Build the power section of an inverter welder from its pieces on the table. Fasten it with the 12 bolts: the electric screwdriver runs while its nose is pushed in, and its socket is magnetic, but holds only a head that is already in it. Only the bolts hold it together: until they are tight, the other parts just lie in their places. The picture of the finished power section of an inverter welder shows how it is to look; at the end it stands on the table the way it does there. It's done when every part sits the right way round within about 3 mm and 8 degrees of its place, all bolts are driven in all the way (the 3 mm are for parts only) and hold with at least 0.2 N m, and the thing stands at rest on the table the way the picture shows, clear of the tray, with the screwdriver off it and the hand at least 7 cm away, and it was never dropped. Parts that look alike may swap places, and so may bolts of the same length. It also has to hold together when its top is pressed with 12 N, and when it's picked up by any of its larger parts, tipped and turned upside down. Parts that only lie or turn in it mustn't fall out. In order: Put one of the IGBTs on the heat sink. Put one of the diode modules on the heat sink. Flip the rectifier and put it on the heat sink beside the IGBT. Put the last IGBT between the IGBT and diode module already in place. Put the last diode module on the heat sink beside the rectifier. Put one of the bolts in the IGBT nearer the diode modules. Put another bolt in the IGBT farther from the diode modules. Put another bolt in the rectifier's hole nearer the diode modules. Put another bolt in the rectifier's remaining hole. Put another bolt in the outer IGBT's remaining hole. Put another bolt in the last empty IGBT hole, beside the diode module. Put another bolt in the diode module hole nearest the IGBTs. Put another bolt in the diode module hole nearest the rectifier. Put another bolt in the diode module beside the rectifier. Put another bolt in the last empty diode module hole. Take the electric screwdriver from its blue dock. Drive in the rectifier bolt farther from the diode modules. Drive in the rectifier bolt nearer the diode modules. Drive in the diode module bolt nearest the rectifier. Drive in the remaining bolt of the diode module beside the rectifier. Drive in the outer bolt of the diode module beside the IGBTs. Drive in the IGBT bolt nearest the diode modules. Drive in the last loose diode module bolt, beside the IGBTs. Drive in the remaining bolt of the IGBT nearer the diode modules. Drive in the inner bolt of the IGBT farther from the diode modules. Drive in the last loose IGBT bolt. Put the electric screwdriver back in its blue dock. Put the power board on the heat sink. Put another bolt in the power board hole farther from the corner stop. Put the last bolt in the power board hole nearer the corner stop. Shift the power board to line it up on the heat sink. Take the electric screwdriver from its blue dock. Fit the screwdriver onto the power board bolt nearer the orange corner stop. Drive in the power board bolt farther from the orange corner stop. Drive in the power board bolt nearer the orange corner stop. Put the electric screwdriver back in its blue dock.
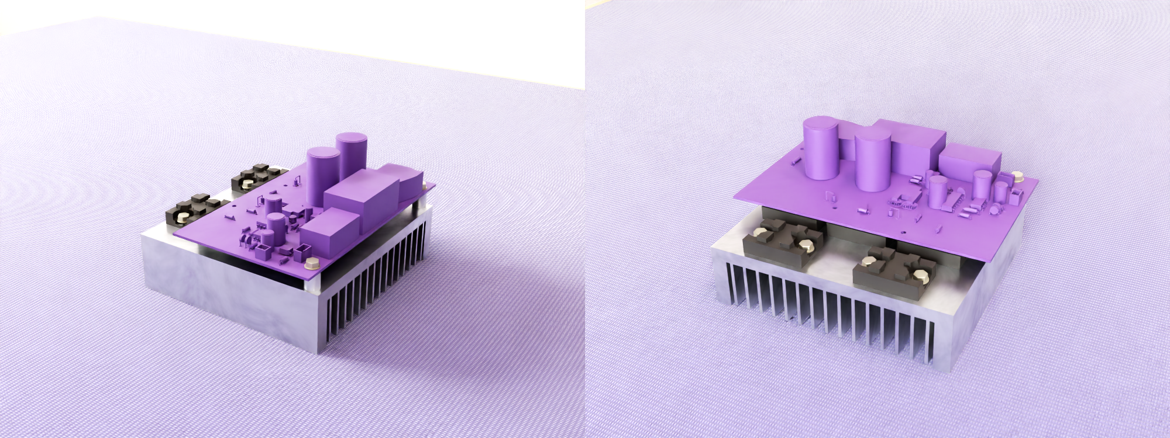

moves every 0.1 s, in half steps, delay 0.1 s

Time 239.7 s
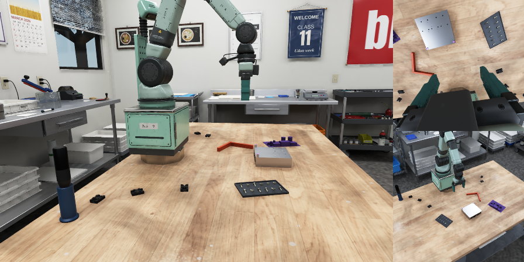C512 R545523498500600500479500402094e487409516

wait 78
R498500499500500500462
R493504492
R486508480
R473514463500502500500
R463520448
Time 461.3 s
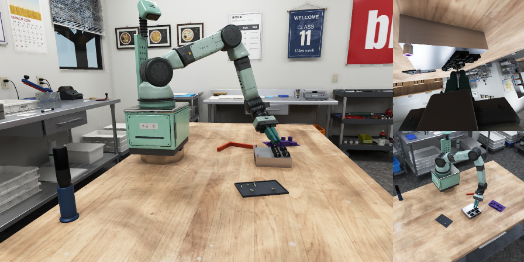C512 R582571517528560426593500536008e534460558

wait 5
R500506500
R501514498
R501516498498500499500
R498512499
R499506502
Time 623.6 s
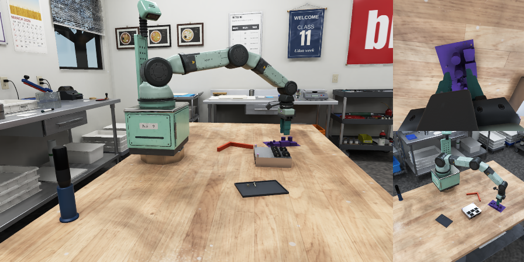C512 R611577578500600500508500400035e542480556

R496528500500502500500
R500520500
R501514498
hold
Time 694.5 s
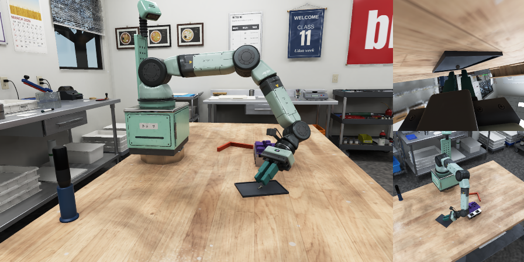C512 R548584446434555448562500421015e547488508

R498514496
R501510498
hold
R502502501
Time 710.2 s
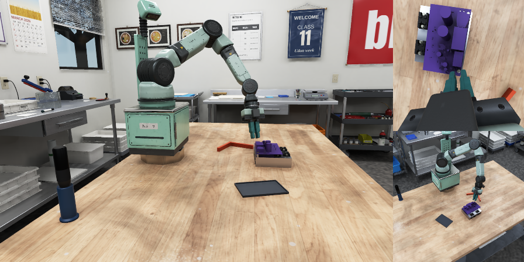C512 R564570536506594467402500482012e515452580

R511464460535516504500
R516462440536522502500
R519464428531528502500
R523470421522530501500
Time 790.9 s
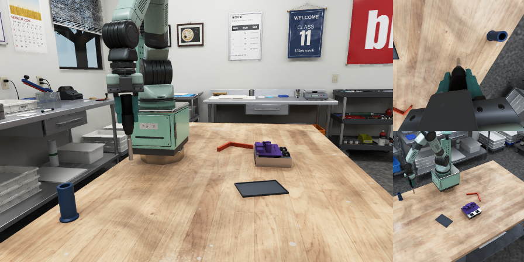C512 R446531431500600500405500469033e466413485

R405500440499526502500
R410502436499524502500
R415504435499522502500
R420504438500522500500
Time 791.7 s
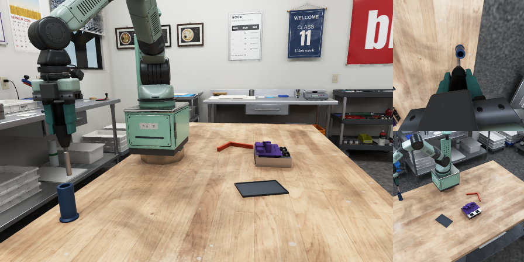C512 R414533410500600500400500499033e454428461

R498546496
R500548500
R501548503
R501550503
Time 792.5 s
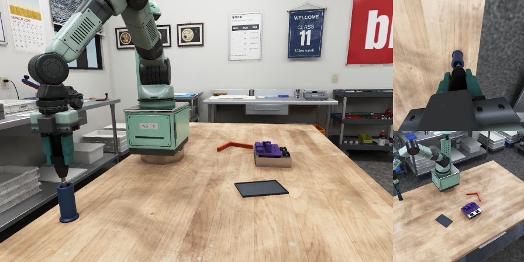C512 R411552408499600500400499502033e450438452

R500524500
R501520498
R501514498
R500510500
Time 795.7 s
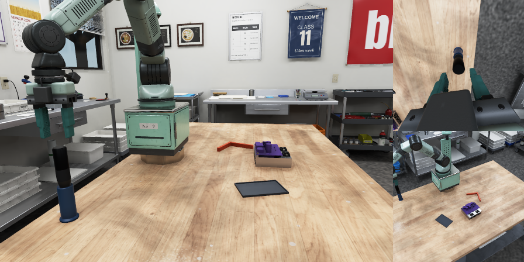C512 R411535407500600500400500502050e453429460

hold
hold
hold
hold
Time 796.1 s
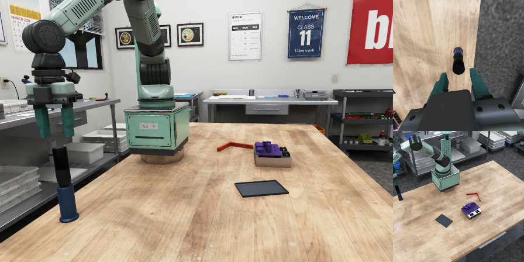C512 R411535407500600500400500502050e453429460

hold
hold
hold
hold
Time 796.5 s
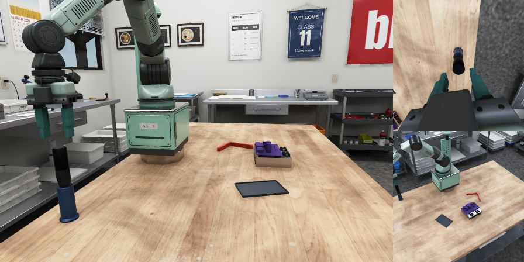C512 R411535407500600500400500502050e453429460

done
